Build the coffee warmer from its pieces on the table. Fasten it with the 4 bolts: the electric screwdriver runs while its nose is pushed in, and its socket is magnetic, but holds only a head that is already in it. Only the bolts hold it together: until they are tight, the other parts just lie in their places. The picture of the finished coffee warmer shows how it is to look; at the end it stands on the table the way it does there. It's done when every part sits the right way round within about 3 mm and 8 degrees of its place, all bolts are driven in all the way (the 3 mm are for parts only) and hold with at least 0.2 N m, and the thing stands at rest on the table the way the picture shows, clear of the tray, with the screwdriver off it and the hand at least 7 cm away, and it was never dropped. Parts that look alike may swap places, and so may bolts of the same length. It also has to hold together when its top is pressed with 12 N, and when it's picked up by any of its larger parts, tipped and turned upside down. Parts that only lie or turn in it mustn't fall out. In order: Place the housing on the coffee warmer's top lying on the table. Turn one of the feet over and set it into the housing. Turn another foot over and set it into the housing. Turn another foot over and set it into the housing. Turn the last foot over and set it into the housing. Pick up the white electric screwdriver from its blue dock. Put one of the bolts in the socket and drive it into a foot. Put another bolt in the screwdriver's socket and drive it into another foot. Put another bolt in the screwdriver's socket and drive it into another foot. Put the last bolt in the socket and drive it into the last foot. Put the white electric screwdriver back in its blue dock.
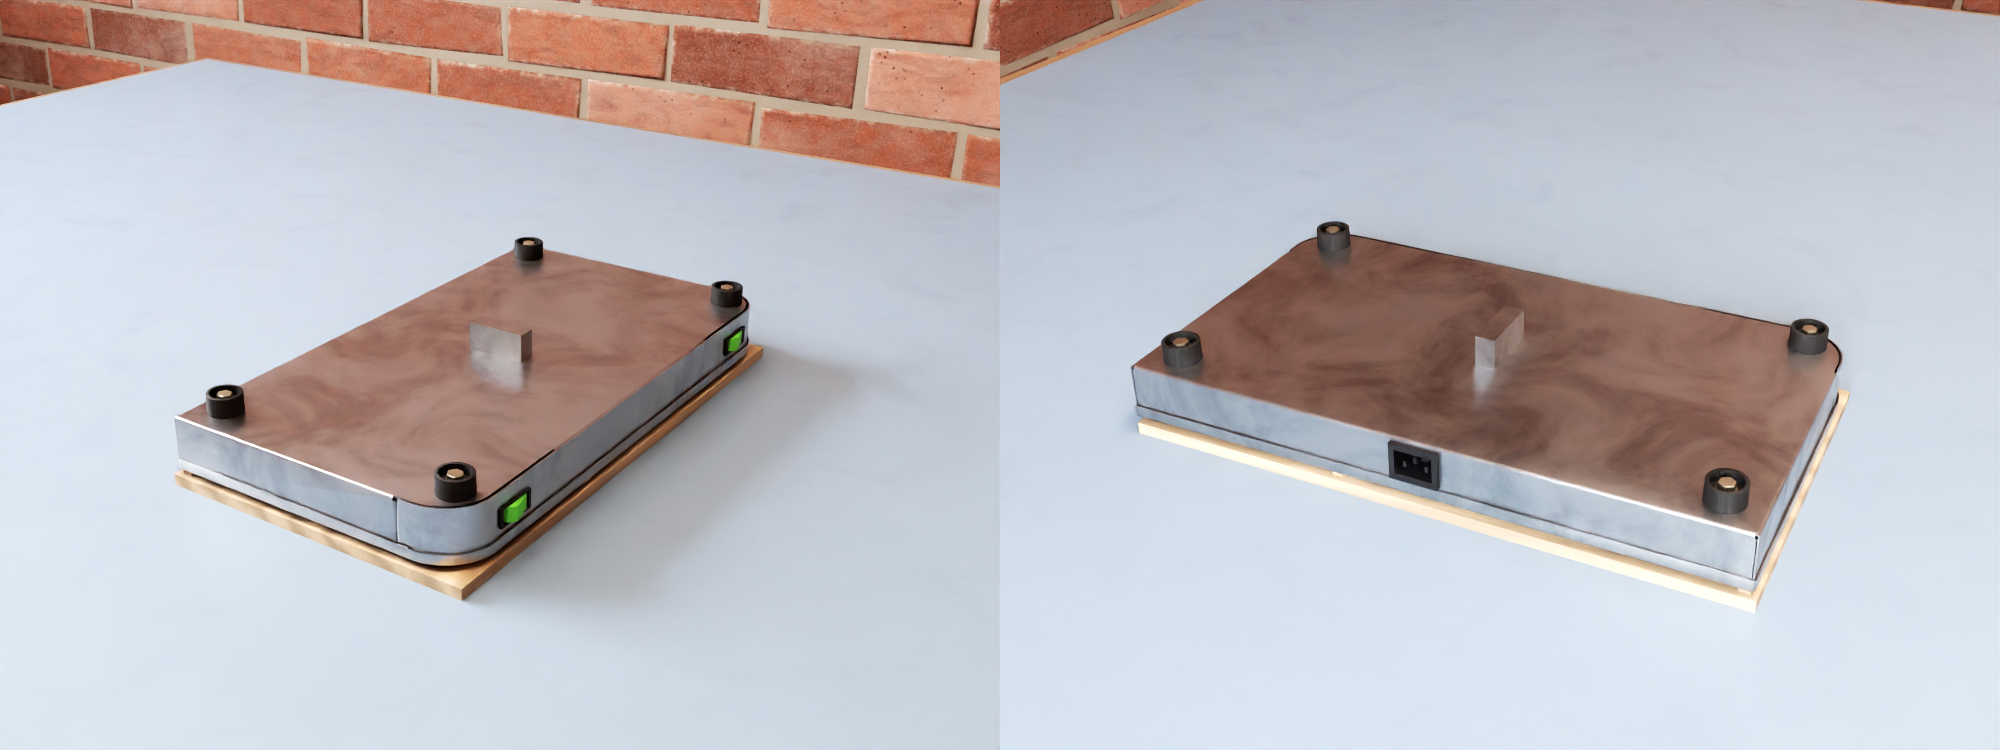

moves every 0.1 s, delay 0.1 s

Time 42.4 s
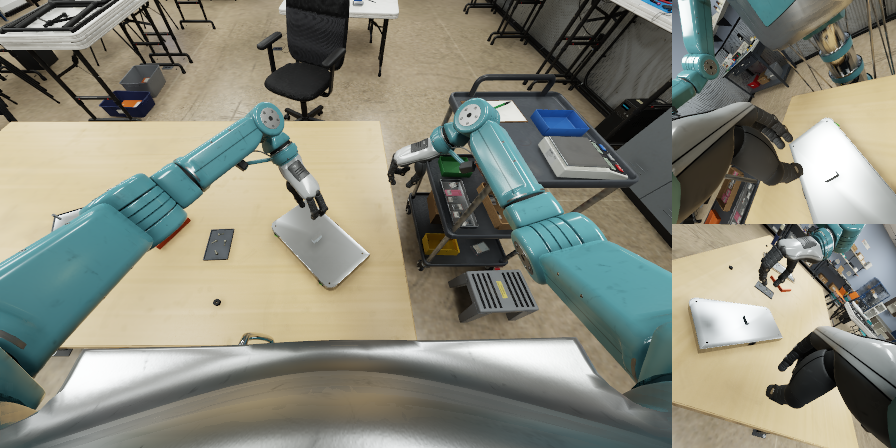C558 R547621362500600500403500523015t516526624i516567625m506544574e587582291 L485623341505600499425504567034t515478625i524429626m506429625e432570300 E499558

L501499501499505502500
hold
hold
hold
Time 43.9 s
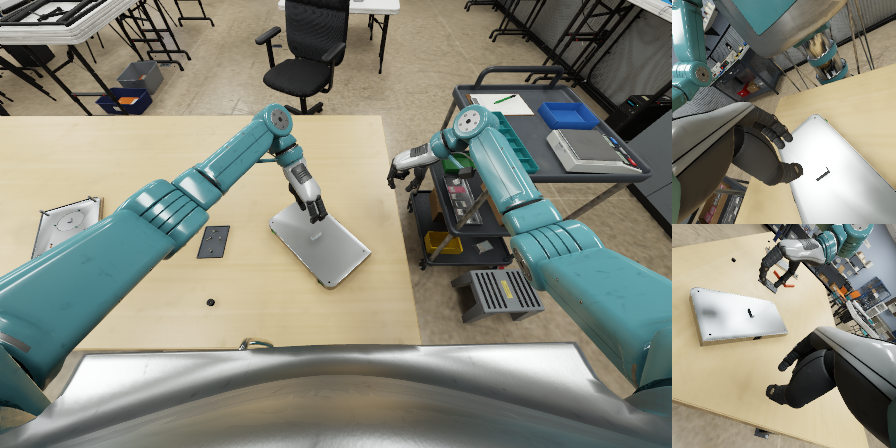C557 R549621362500600500403500524015t516526624i516567625m506544574e588581291 L486622342503600497432504573034t515478625i524429626m506429625e440571302 E499558

R500523500e507532504 L500522501e496539504
R500515500e508526504 L500515501e496531504
Re507515504 Le498521503
hold
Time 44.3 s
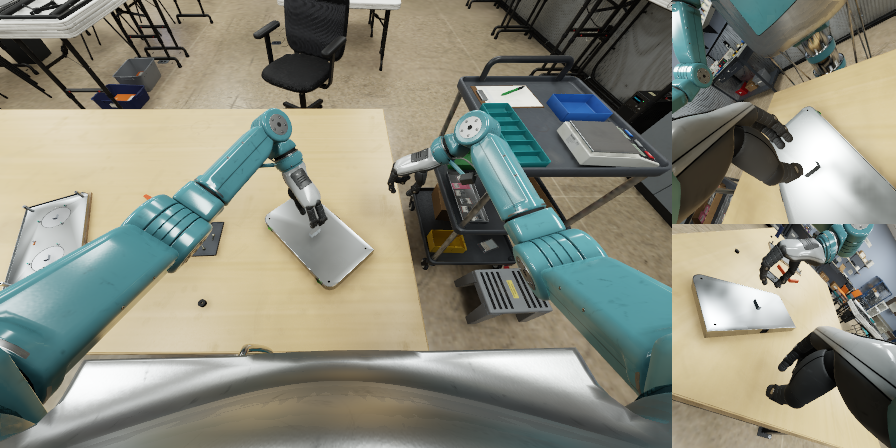C558 R546619359500600501403500523015t516526624i516567625m506544574e587581289 L483621338503600497431504572034t515478625i524429626m506429625e437574298 E499558

hold
hold
hold
hold
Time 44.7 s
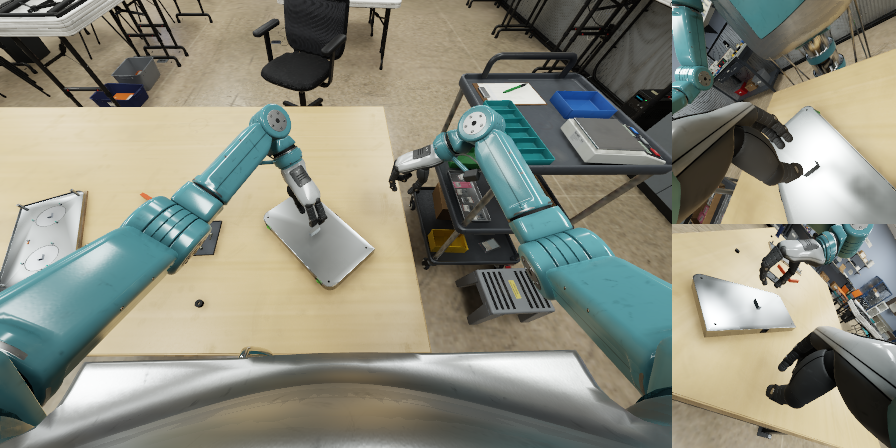C557 R544620355500600501403500525015t516526624i516567625m506544574e585584285 L481621336502600497433504574034t515478625i524429626m506429625e434577297 E499558

hold
hold
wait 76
L501502500
L502506499
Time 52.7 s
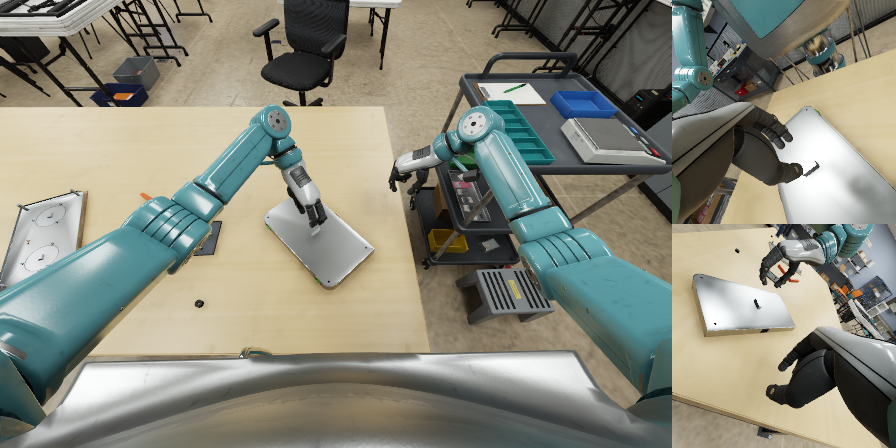C557 R544620355500600500403500525015t516526624i516567625m506544574e585584285 L481622336502600497433504574034t515478625i524429626m506429625e434577297 E499558

L502512499e500499500
L503518500
L503521501e502496503
L504522501
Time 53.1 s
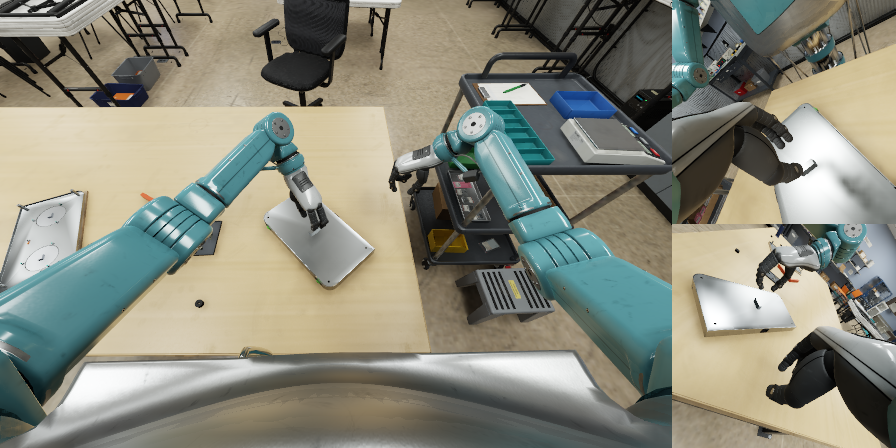C557 R544620355500600501403500525015t516526624i516567625m506544574e585584285 L482627336502600497433504574034t515478625i524429626m506429625e434577297 E499558

L502520502
L503518500
L502515499
L501514500
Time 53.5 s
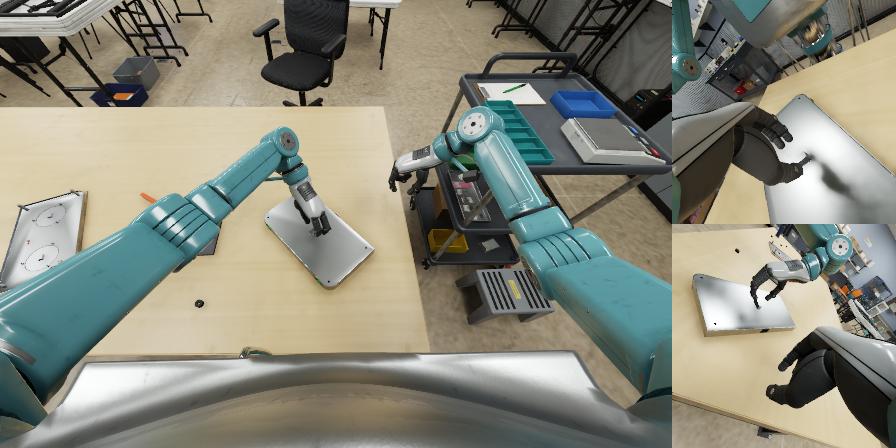C557 R544621355500600500403500525015t516526624i516567625m506544574e585584285 L483635336502600497433504574034t515478625i524429626m506429625e438576297 E499558

L500512501
L501509501
L501507500
L500505500
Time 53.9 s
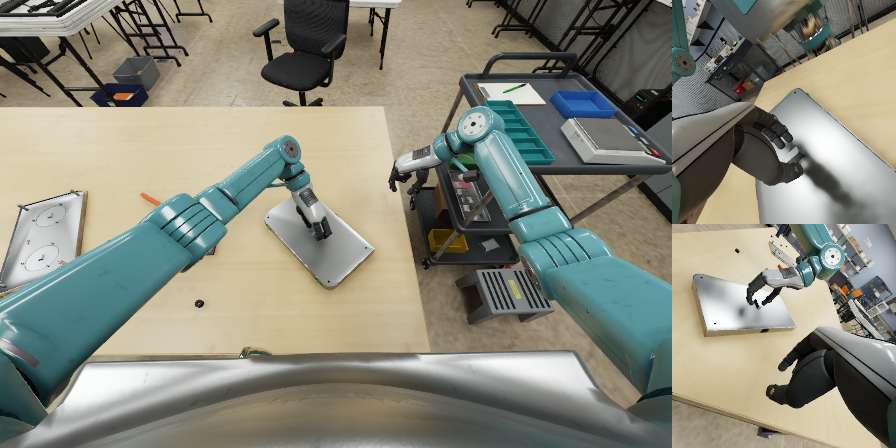C557 R544621355500600500403500525015t516526624i516567625m506544574e585584285 L483640336502600497433504574034t515478625i524429626m506429625e441576297 E499558

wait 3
Lt499501500
hold
L500503500499500499500
hold
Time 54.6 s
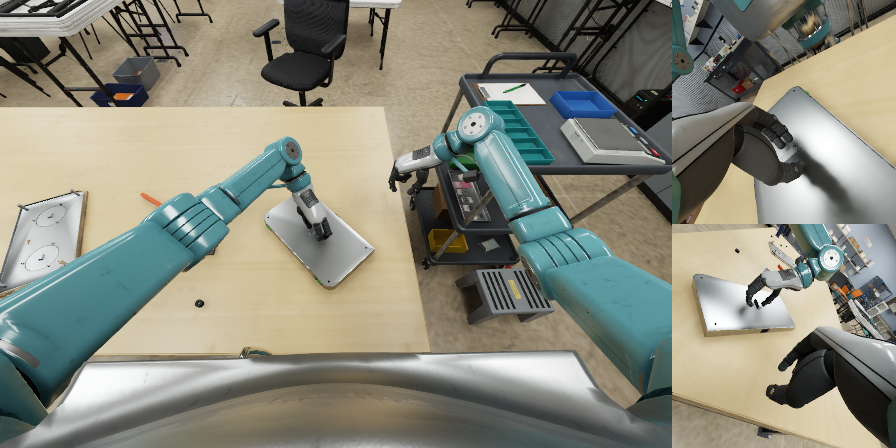C557 R544621355500600500403500525015t516526624i516567625m506544574e585584285 L484641337502600497433503574033t516477624i524429626m506429625e441576298 E499558

hold
Lt498502500
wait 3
Lt497502501
L500502499
hold
hold
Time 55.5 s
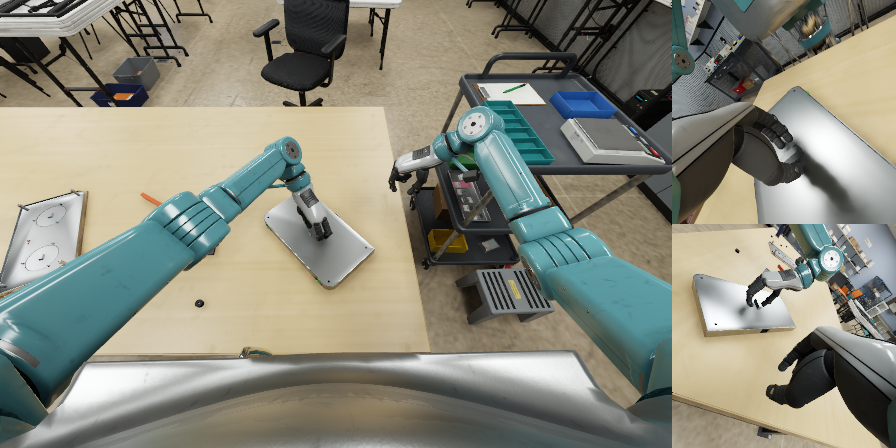C557 R544620355500600501403500525015t516526624i516567625m506544574e585584285 L484641337502600497433504574034t516477624i524429626m506429625e442576298 E499558

L500501499t497503500
L500499499t498497500i500505500m500504500
Lt499495500i500506500m500505500
Lt501494500i500506500m500505500
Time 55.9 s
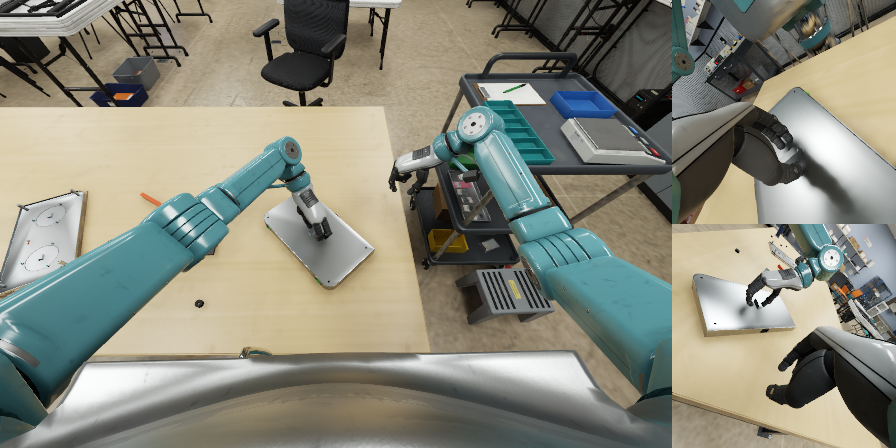C557 R544621355500600500403500525015t516526624i516567625m506544574e585584285 L484641336503600497433504574031t514477625i524431626m506430625e441576297 E499558

Lt501495500i500506500m500505500
Lt501495500i500506500m500505500
Lt500495500i500506500m500505500
Lt500495500i500506500m500505500
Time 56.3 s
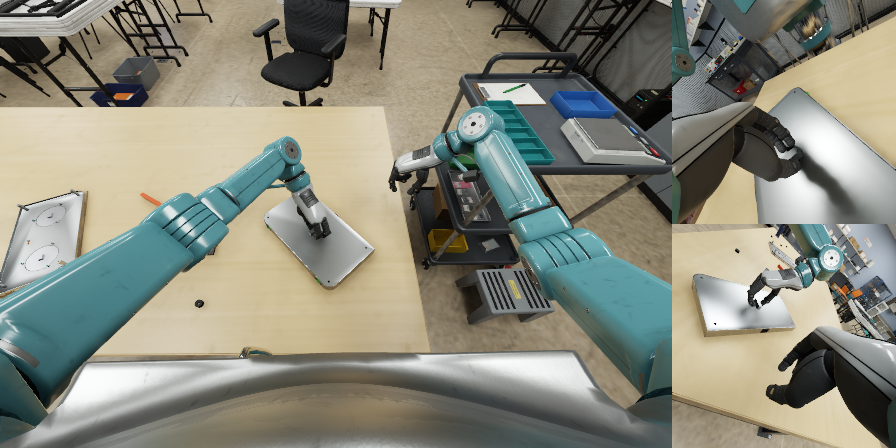C557 R544620355500600500403500525015t516526624i516567625m506544574e585584285 L484641336503600496433505574018t515470625i524438626m506437625e441576297 E499558

Lt500495500i500506500m500505500
Lt500500499i500507500m500505500
Li500507500m500505500
Lm500505500
